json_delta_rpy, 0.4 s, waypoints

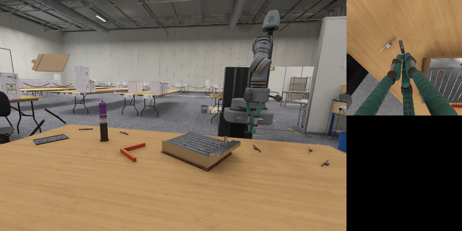R 464 -19 877, 0 0 -100, 98 18 0, 10. Base. Camera 1293 -252 1086, -96 -19 -19, -19 98 2

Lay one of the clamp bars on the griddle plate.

{"arm": {"position": {"x": 15.3, "y": -45.4, "z": -0.6}, "rotation": {"roll": 0.0, "pitch": -0.1, "yaw": -25.5}, "grip": 0.00}}
